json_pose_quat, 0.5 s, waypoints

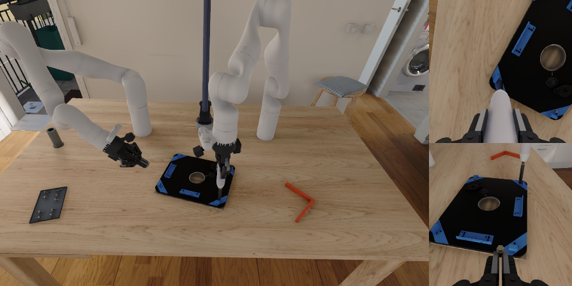R 410 -233 116, 7 78 -62, 100 -8 0, 3. L 508 73 192, 0 0 -100, -97 -24 0, 30. Camera 1072 28 783, -77 2 -64, 0 100 4
{"right": {"position": [0.410, -0.233, 0.116], "rotation": [0.295, -0.662, -0.609, -0.322], "gripper": 0.003}, "left": {"position": [0.508, 0.073, 0.192], "rotation": [0.001, 0.787, -0.617, 0.001], "gripper": 0.030}}

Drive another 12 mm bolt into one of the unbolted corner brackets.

{"right": {"gripper": 0.000}, "left": {"position": [0.510, 0.072, 0.235], "rotation": [0.001, 0.787, -0.617, 0.000], "gripper": 0.000}}
